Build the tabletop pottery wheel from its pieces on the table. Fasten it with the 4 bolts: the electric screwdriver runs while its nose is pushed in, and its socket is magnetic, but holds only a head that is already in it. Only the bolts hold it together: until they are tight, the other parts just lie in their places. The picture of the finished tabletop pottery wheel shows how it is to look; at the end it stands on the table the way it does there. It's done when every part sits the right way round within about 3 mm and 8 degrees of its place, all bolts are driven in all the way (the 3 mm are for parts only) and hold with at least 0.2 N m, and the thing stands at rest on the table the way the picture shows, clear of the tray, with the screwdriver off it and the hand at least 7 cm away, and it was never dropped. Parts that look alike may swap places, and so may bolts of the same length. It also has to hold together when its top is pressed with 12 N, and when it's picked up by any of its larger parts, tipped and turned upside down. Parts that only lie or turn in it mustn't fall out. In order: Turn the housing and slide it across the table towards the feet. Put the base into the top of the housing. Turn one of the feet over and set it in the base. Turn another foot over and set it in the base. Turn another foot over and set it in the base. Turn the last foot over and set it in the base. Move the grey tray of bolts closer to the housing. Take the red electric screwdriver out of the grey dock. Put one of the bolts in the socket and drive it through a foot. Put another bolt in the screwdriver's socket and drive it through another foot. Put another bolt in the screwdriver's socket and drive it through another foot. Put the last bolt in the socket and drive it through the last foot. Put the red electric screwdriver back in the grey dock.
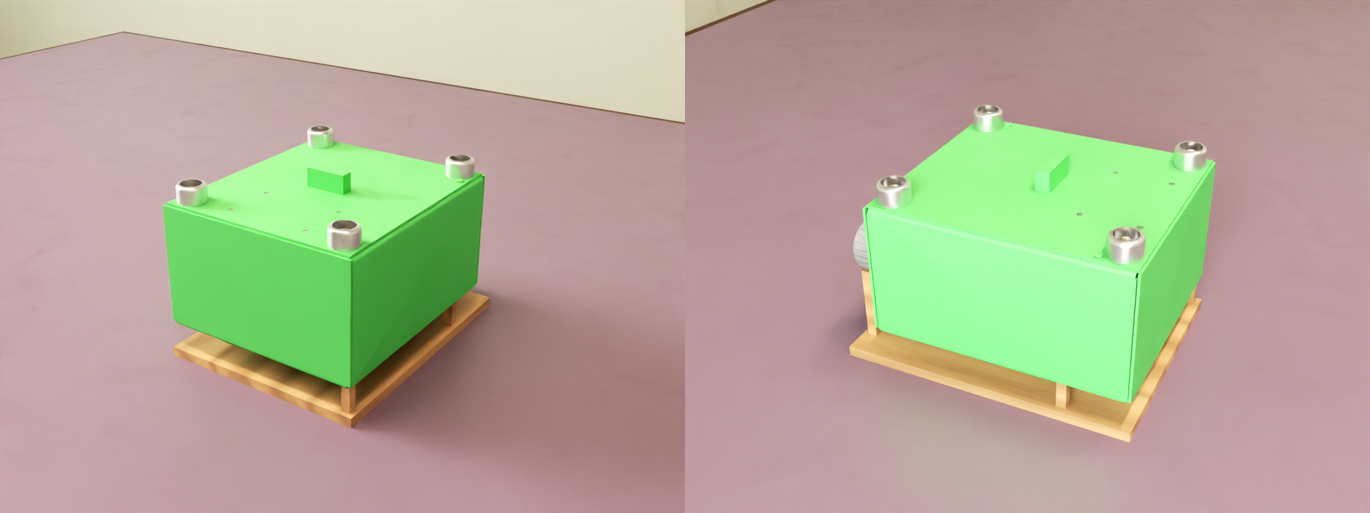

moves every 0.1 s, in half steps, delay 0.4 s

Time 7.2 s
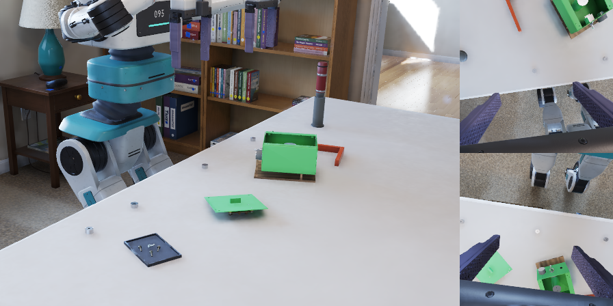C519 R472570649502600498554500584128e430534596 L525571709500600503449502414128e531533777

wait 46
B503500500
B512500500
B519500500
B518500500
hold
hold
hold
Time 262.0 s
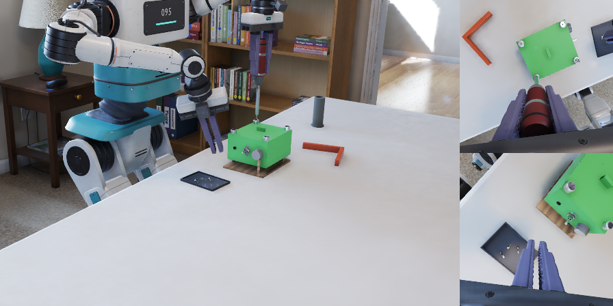C519 R491627624519596518598480501008e411548583 L524584678501600503426502433034e531514753

R495510489491492508500
hold
hold
R499500501500500500500
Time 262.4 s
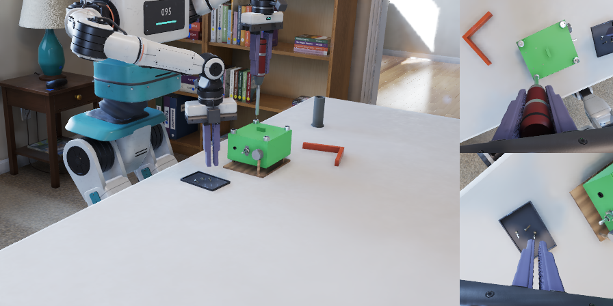C519 R488633619502600501598497521008e421547586 L524584678500600503426502433034e531514753

hold
hold
hold
hold
hold
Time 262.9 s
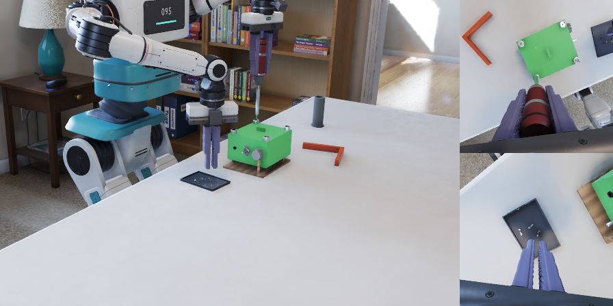C519 R488634618500600499597500523008e424546586 L524584678500600503426502433034e531514753

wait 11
L499498501
L500498503
L500500503
L498502504
L497504503
L499504501
L500502500
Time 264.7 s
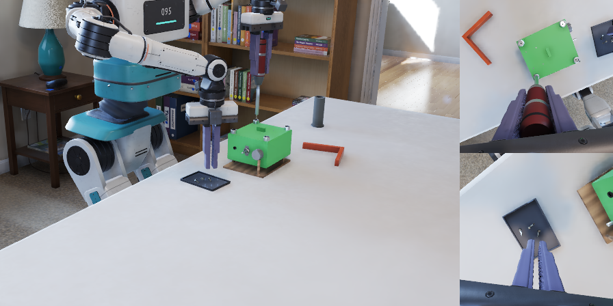C519 R488634618500600499597500523008e424546586 L524584678501600503426502433034e531514753

L501500499
L500500500
hold
L497500500
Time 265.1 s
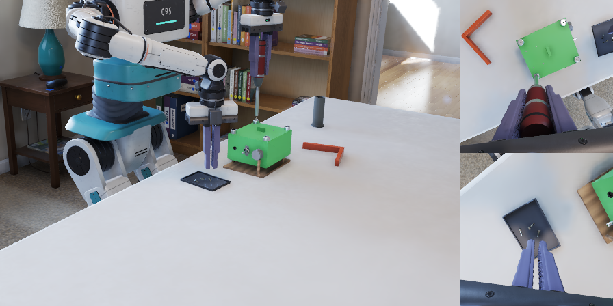C519 R488634618500600499597500523008e424546586 L524586679501600503426502433034e532515753

hold
L500500500
L500500500
L500500500
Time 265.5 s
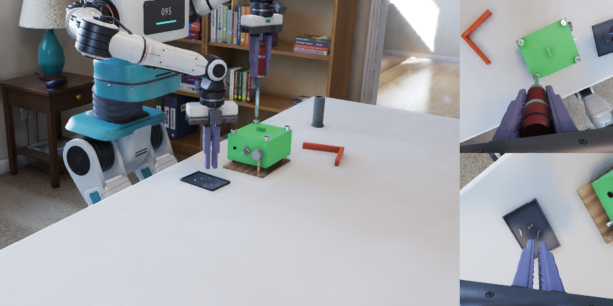C519 R488634618500600499597500523008e424546586 L524586679501600503426502433034e532515753

hold
L499500499
hold
L499500501
